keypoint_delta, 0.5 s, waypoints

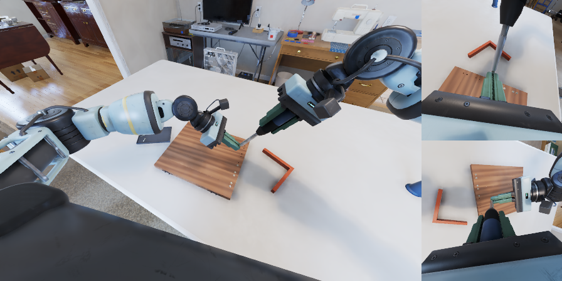R 159 264 275, -48 87 13, -84 -50 22, 32. L 85 377 293, 77 61 -19, -24 0 -97, 2. Base. Head 14 50. Camera 1254, 0 77 64, 100 0 0

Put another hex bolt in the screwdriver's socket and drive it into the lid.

R496504500472485508526517494 L500500500501500504499500495 B500500500 E500500
